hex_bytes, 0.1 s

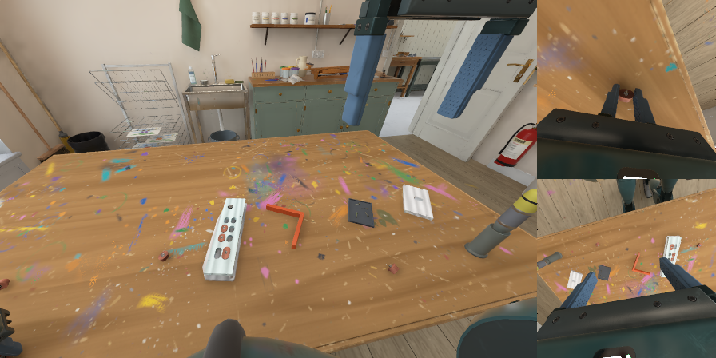R 146 60 206, 0 100 1, -98 0 -18, 110. L -481 458 78, -13 99 11, -63 0 -78, 25. Base. Camera 1244, 0 60 80, 100 0 0

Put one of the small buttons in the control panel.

8008008008008008000007DD7F175C800800800FFF800800800
